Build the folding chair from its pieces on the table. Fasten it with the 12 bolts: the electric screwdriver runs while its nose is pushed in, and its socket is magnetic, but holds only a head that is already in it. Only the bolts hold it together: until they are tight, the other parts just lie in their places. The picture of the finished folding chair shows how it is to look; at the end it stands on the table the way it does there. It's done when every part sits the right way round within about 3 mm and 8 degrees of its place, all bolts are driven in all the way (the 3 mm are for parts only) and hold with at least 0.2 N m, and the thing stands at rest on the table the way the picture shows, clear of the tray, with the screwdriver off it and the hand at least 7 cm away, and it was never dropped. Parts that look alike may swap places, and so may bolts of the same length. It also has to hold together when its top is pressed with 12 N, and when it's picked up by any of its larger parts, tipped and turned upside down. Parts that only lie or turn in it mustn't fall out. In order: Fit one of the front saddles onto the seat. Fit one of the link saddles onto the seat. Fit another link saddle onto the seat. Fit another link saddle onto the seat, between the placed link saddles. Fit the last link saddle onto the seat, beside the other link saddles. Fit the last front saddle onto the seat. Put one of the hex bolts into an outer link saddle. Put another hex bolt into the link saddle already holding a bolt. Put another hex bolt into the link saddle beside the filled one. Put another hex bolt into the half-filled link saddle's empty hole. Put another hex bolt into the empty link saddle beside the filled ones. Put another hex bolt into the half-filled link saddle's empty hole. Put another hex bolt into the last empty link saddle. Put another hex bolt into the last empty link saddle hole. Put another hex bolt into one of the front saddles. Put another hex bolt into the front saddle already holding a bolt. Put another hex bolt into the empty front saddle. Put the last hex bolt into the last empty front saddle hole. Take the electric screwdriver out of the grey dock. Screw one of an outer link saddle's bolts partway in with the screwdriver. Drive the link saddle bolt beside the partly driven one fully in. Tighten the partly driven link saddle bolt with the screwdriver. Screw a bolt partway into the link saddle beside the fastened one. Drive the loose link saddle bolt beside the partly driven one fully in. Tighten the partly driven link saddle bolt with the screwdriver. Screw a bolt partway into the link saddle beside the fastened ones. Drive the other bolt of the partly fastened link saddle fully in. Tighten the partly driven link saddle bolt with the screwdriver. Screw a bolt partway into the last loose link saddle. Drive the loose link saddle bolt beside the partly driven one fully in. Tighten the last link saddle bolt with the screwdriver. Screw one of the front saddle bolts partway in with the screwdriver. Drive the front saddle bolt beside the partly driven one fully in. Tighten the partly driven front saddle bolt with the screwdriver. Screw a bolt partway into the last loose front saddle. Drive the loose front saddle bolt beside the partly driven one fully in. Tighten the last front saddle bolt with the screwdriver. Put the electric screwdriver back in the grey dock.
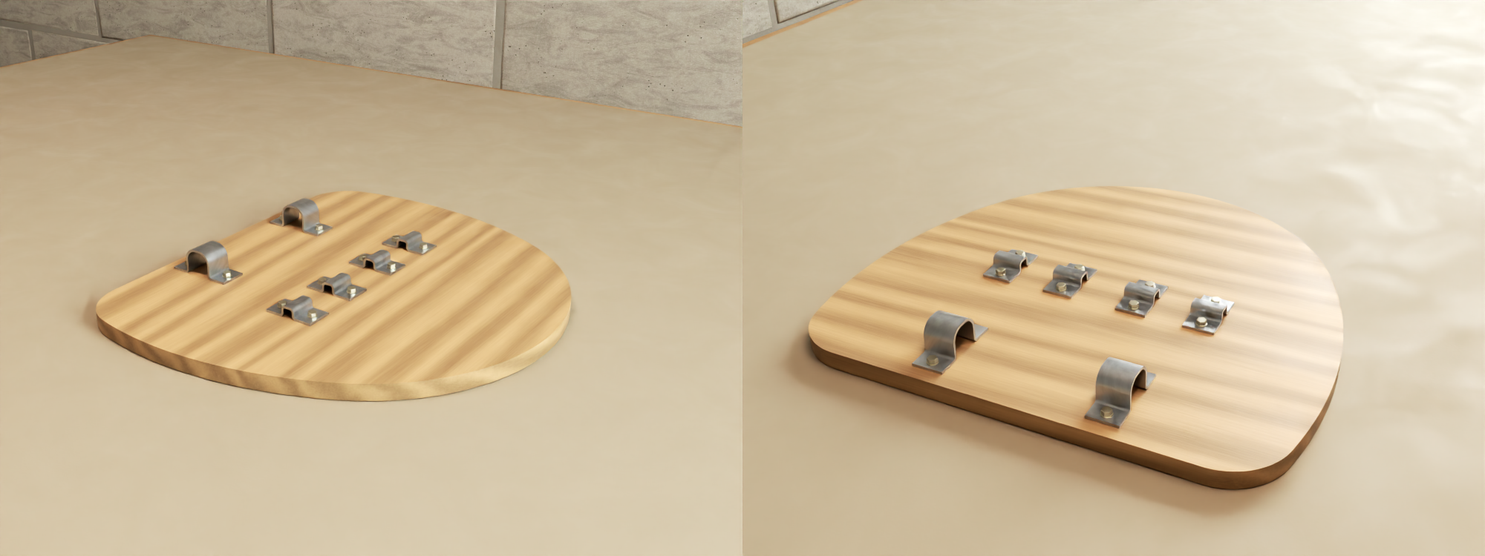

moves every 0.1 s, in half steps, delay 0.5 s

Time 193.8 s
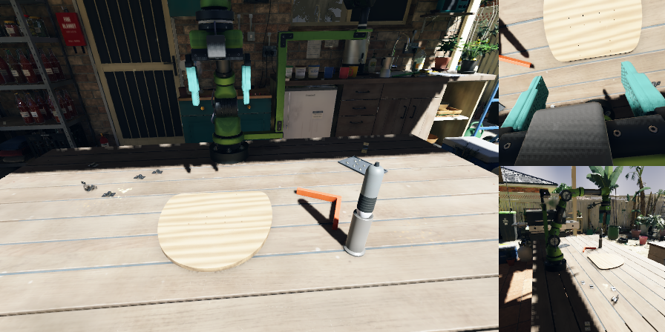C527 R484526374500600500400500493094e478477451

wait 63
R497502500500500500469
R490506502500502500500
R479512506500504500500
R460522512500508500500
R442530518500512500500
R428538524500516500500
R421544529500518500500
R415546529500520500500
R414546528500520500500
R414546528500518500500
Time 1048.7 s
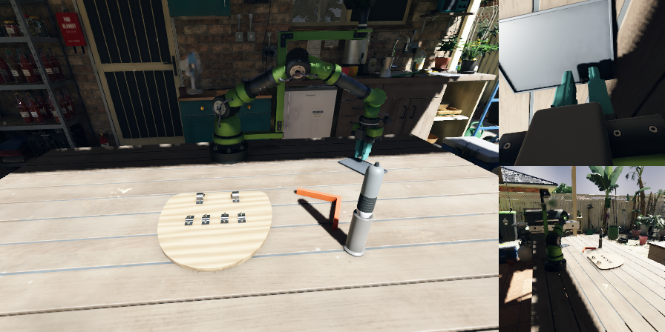C527 R608600454500600500452500588019e537513444

R500510500
R498508499
R500506500
R500500500
hold
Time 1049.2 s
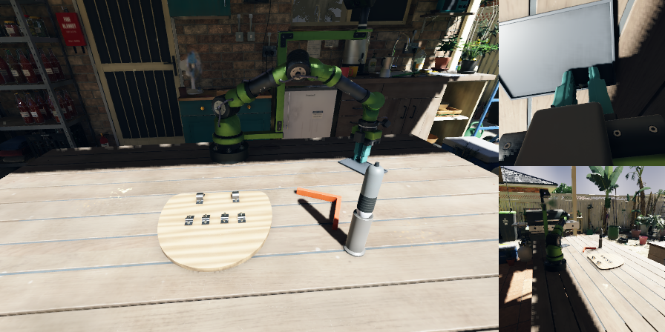C527 R608603454500600500451500587019e538514444

hold
hold
hold
hold
R500500500500500500497
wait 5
R500500500500500500497
hold
R500500500500500500497
hold
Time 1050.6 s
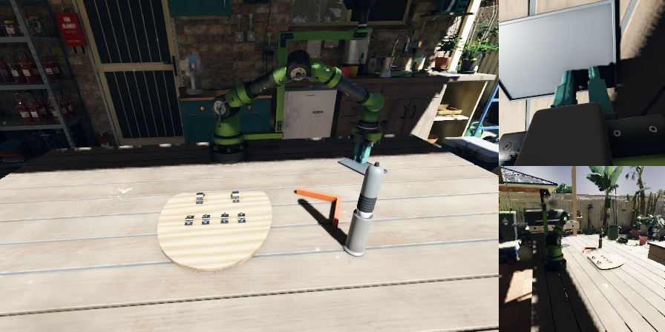C527 R608604454500600500451500587016e538514444

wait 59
R500498500
R499492502
R499480502
R497466500
R493456496500496500500
R479456487500488500500
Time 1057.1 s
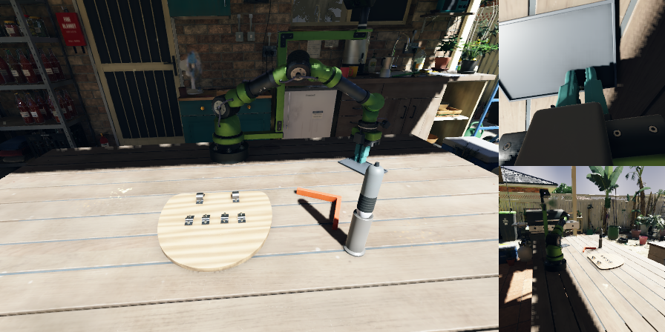C527 R608603454500600500451500587012e538514444

R460464476500480500500
R440480463502470501500
R423492454502460501500
R412498449499456502500e429462459
R406498449499454502500
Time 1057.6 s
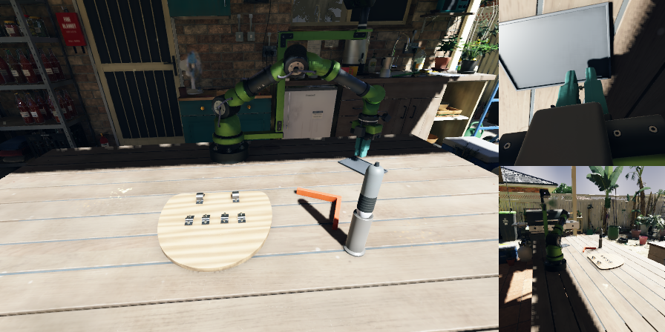C527 R605594452501600500446501584012e534508444

R405500448500454500500
R406502446502454501500
R409502446502454501500
R410500448502454501500
R409500446499454502500e425482485
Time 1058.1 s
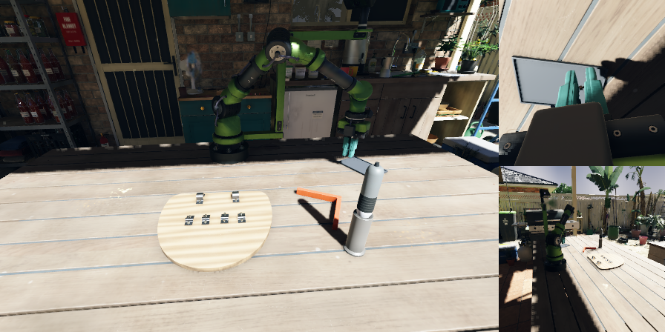C527 R583592440500600499418501558012e517498435

R407500445499454502500
R410500445500454500500
R409498446502454501500
R407496448500452503500
R406498446499452502500e427494505
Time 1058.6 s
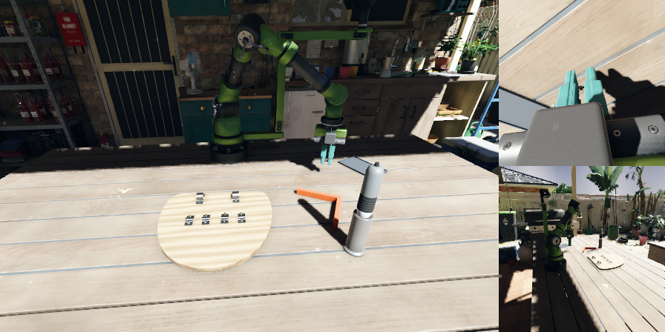C527 R560592427501600500403501523012e496490430

R407502445500454500500
R409504446500454500500
R410502448499454502500
R410502448500454503500
R412504446500454503500e438514501
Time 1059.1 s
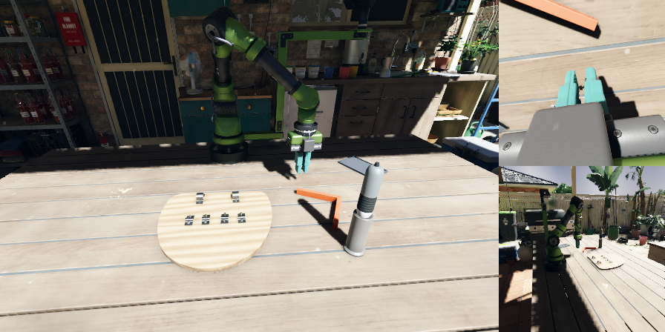C527 R536592412500600499402500479012e476487430

R418508451500456500500
R432514462500464500500
R451520471499474502500
R472528483499486502500
R488530492
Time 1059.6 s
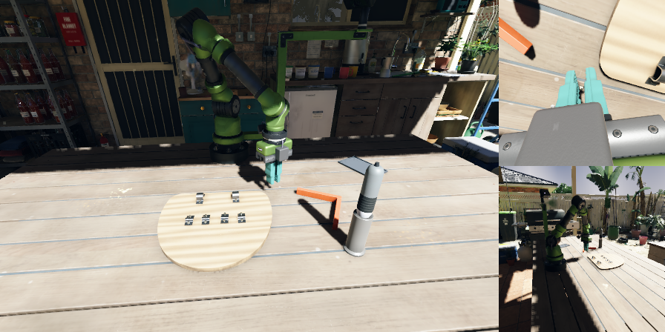C527 R509593396500600499422500438012e459489432

R496522499
R498512499
R500506500
hold
hold
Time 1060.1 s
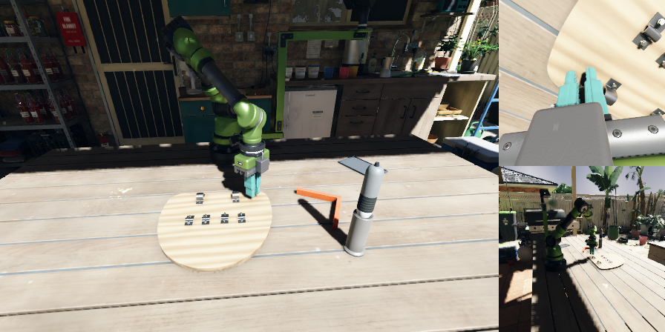C527 R500599391500600499433500426012e452493429

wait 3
R500504500
R500506500500498500500
R502510501
R502512501500500500500
R500510500
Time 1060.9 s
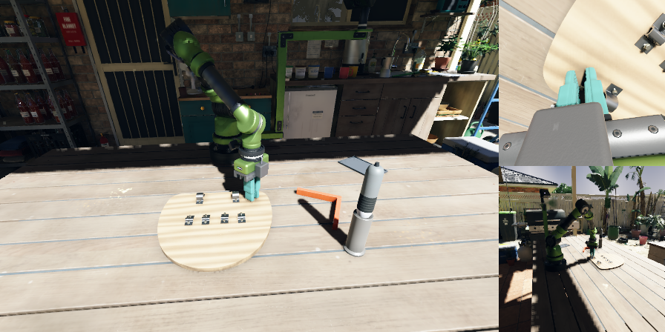C527 R500600391500600499433499426012e452494428

R500500500
hold
hold
hold
hold
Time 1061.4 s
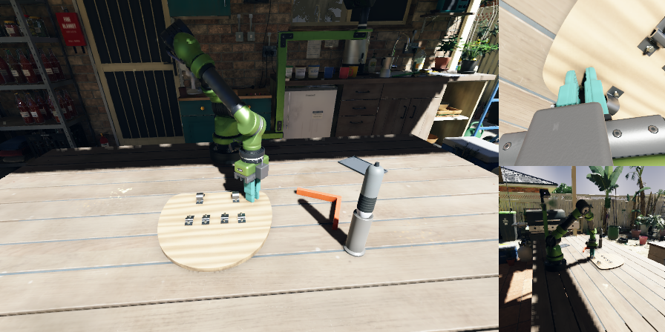C527 R500601391500600499433499425012e452494428

hold
R500500500500500500516
hold
hold
hold
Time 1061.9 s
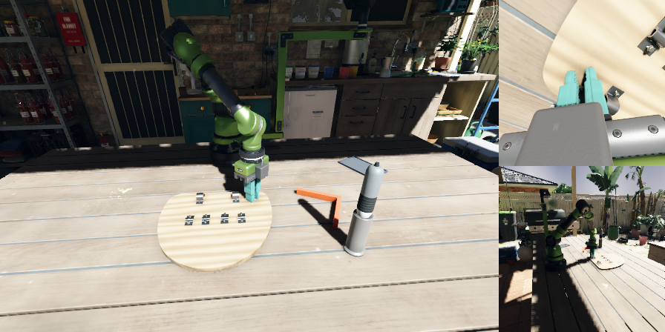C527 R500601391500600499433499426012e452494428

hold
hold
hold
hold
hold
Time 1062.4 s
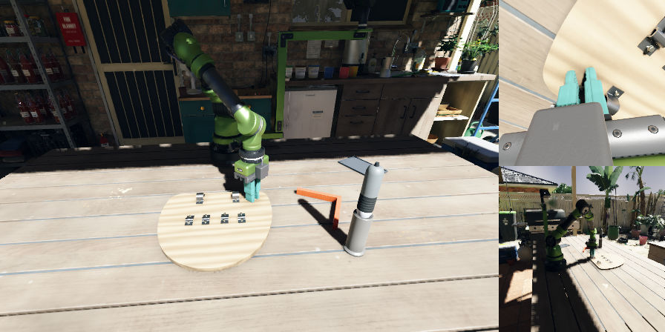C527 R500601391500600499433499426026e452494428

hold
hold
hold
hold
hold
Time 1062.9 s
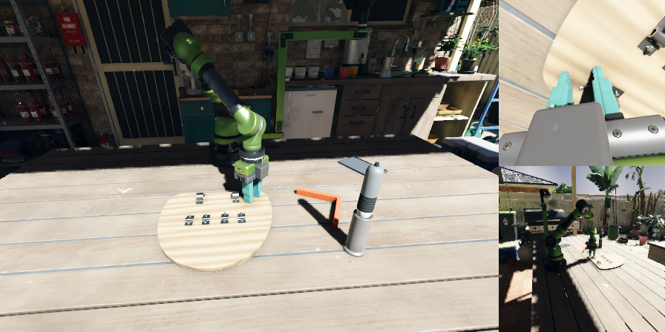C527 R500601391500600499433499426028e452494428

hold
hold
hold
hold
hold
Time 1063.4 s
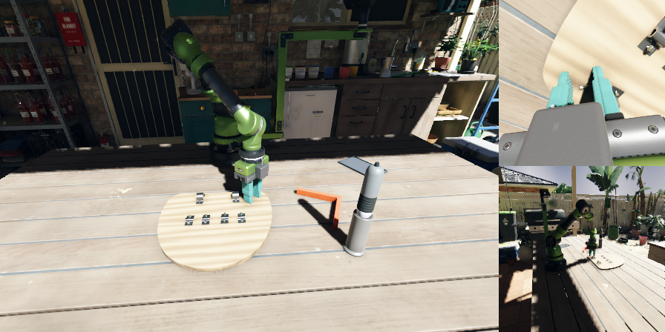C527 R500601391500600499433499426028e452494428

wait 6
R500496500
R499492502502496501503
R495488506508486509500
R488488511514472518500
R482490514519458527500
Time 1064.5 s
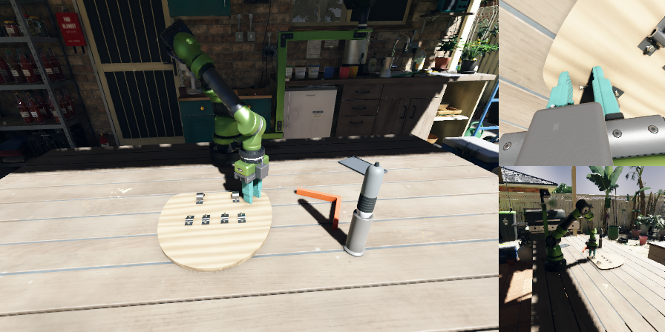C527 R500601391500600499433499426028e452494428

R480494514521448537497
R484496510518444543500
R489496504514442544500
R494496498510442546500e578512475
R500494494504442546500
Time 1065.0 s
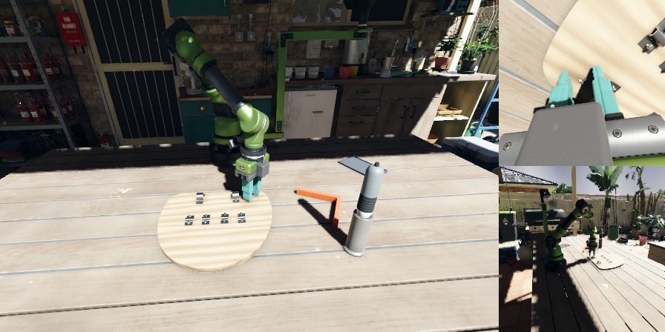C527 R498599392491599505445499417031e456494426

R502496494497442548500
R504496495493440547500
R504496495489442546503
R505496497484442545500e578514505
R505498497480444541500
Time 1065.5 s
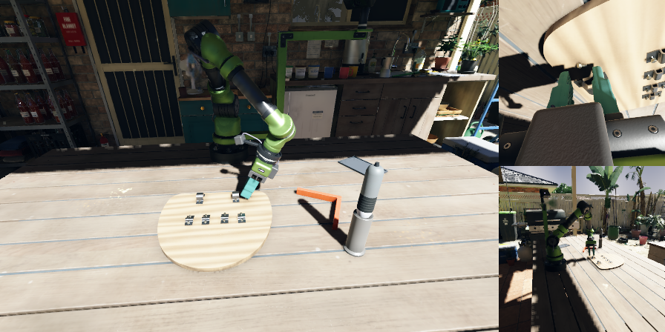C527 R495598394449586502495500400027e476496420

R504500498478448534500
R503500500482460524497
R504500501487474515500
R503500500493488508500
hold
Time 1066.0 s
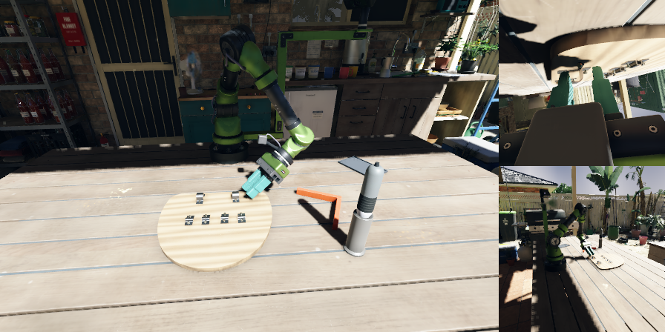C527 R496597393427553456552500415030e498500421

R500500500
hold
hold
hold
R500500500500500500503
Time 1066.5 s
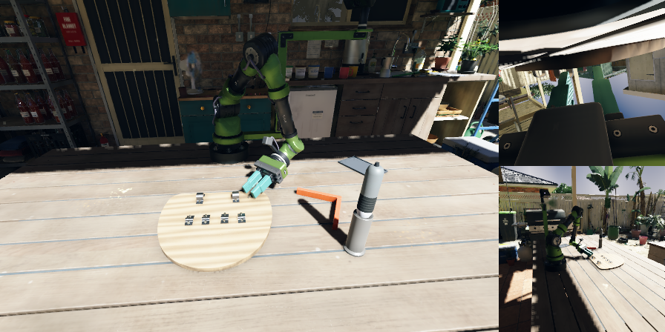C527 R497597392433538436569499428027e507503422

hold
hold
hold
R500500500500500500497
hold
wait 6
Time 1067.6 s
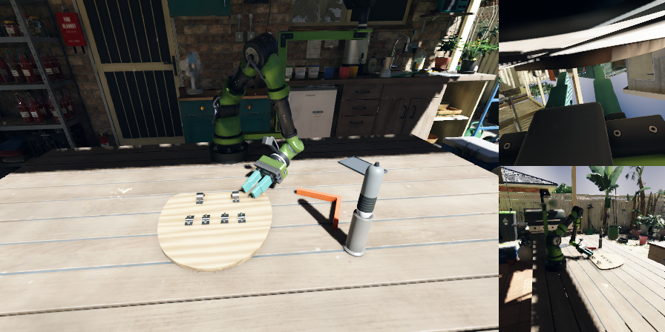C527 R497597393433538436569500428030e507503422

hold
R500500500500500500503
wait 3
R500502500500500500497
R500504500
R500506500
R500506500
hold
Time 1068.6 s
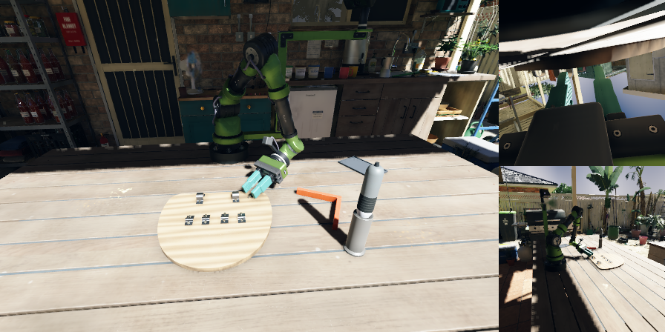C527 R497597393433538436569500428030e507503422

hold
hold
R500500500499502502503
hold
R500500500500500500500
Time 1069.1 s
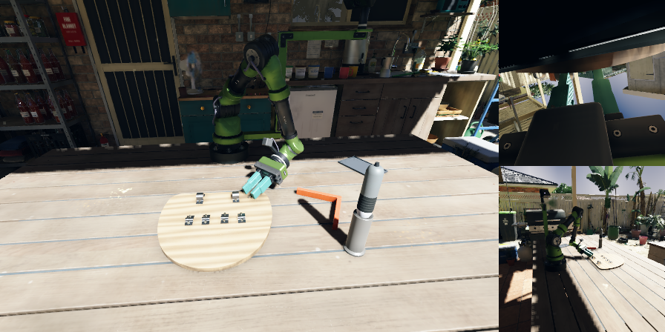C527 R497598393433538436569500428027e508504422

hold
R500500500500500500493
hold
hold
R500500500500500500504
R500500500500500500504
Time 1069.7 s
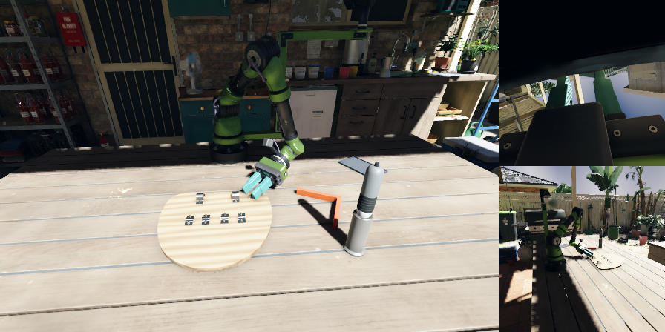C527 R497598393433537436569500427030e508504422

R500500500500500500504
hold
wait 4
R500500500500500500493
hold
R500500500500500500496
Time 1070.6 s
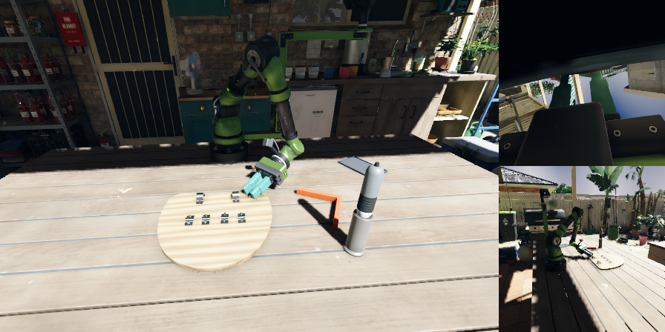C527 R497598393433537436569500427023e508504422

hold
R500500500500500500497
hold
hold
hold
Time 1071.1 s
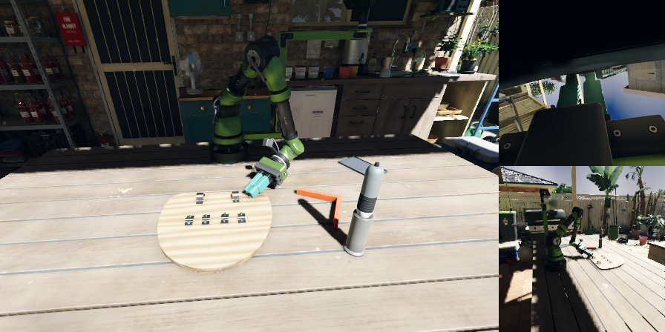C527 R497598393433537436569500427007e508504422

hold
hold
hold
hold
hold
hold
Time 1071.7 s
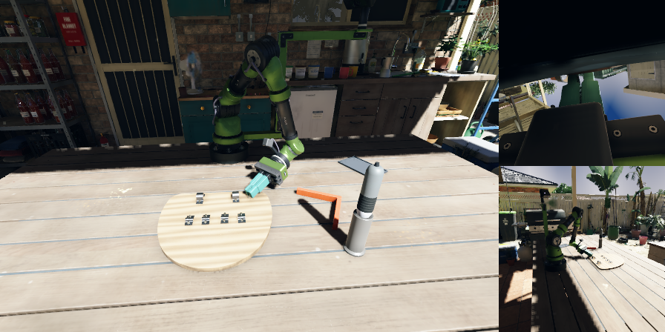C527 R497598393433537436569500427006e508504422

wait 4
R500496500501500498500
R500490500504500495500
R500480500509500492500
R500472503513504488500
R497472503516516482500e440456517
R495476503518530476500
R489484504519548469500
R486494507519564463500
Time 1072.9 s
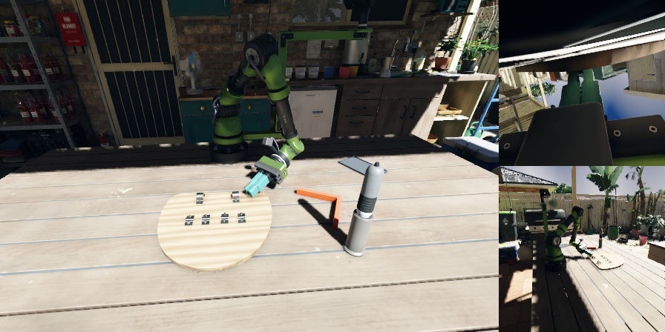C527 R497596393433540437569500427006e505500423

R486498509516572461500e430494492
R488500511511576457500
R488502511504576456500
R488502511497576455500
R487502512491576455500
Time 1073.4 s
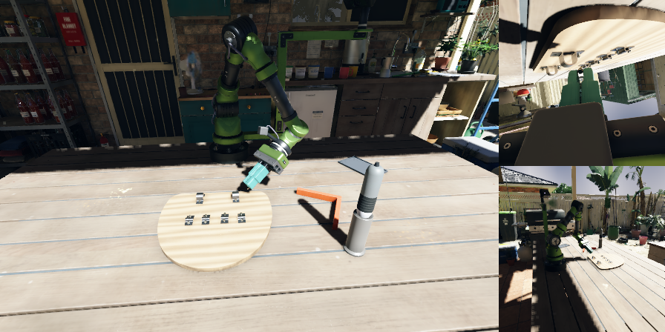C527 R495590394431563464546499411006e488491426

R485502511486578458500e426482539
R486502509481578462500
R488500508478578467500
R489500509476580476500
R489502509476584482500
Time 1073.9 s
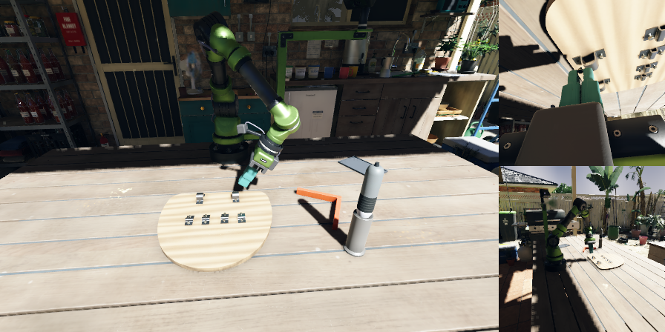C527 R492590396456589510477499403006e469489429

R491504508478580486500
R491504508478574491500
R492510506484558497500
R495518506489540498500
R499522504494520498500
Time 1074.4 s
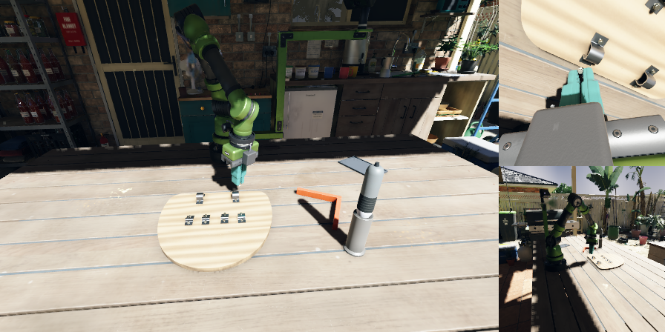C527 R488591399493599508417499444006e459482444

R500524500
R500520500e490510478
R501512498502500501500
R500506500
R500502500
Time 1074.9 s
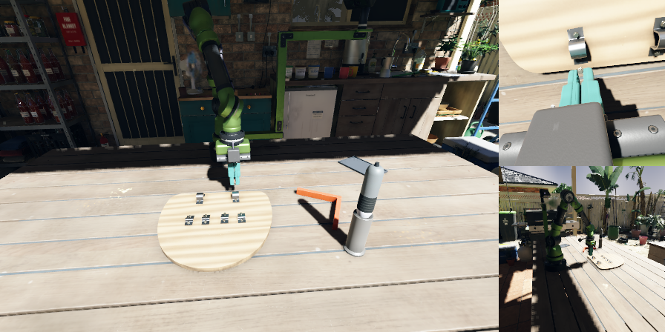C527 R486594401500600494400500494006e463478450

hold
hold
hold
hold
hold
